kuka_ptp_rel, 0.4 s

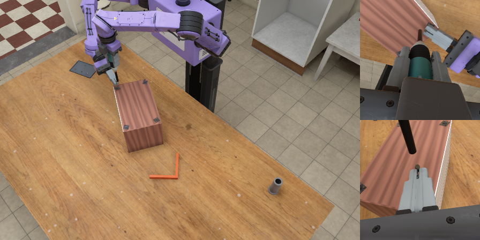R joints 94 58 69 116 -18 -29 107, 460 -31 996, 9 91 -40, 99 -10 0, 2. L joints 141 9 58 87 -9 -95 96, 461 -3 1149, 1 0 -100, 17 -99 0, 31. Torso joints 766. Base. Camera 929 951 2122, -39 -44 -81, -74 67 0

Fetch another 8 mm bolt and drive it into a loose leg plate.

R: GRIP(0.1)
L: PTP_REL {A1 -1.13, A2 -2.28, A3 -0.01, A4 -1.23, A5 -0.48, A6 1.47, A7 0.08}
L: GRIP(0.0)
